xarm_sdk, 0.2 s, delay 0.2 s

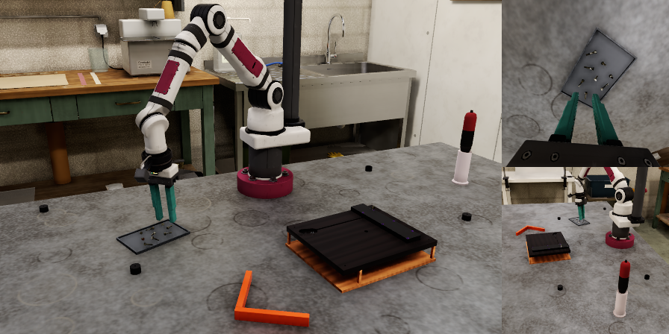R 165 -340 44, -8 8 -99, -68 -73 0, 26. Camera 1182 -538 537, -87 36 -34, 38 92 0
arm.set_servo_cartesian([165.1, -340.3, 43.7, -179.9, 6.6, -43.0])
arm.set_gripper_position(276)

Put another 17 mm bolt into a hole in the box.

arm.set_servo_cartesian([163.7, -341.4, 43.1, -180.1, 6.8, -43.9])
arm.set_gripper_position(137)
